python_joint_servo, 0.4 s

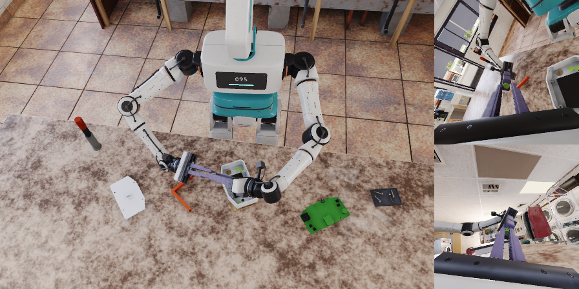R joints 63 54 -107 94 52 64 -145, 484 -101 980, 38 82 42, 91 -25 -33, 11. L joints 75 14 -69 54 -48 82 -131, 499 -77 990, -38 -82 -43, -43 57 -70, 26. Torso joints 330. Base. Camera 1091 85 2176, -53 -12 -84, -11 99 -7
right.servo_j([1.094, 0.946, -1.876, 1.637, 0.903, 1.116, -2.535])
right.gripper.move(0.011)
left.servo_j([1.310, 0.247, -1.207, 0.948, -0.841, 1.424, -2.289])
left.gripper.move(0.026)
torso.move(0.330)
base.move(0.000, 0.000, 0.000)

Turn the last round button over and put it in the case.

right.gripper.move(0.008)
left.servo_j([1.308, 0.244, -1.208, 0.952, -0.843, 1.418, -2.288])
left.gripper.move(0.020)
